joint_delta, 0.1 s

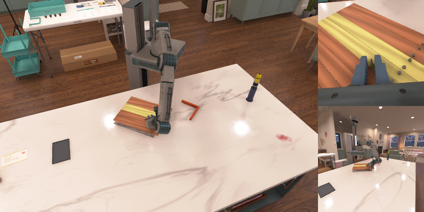R joints 59 86 -14 51 -8 100 -22, 193 -463 54, -64 59 -50, 68 74 0, 12. Torso joints 602. Base. Camera 631 -1258 1047, -30 64 -70, 91 42 -1

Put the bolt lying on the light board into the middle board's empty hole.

R500500500499500500500488 B500500500
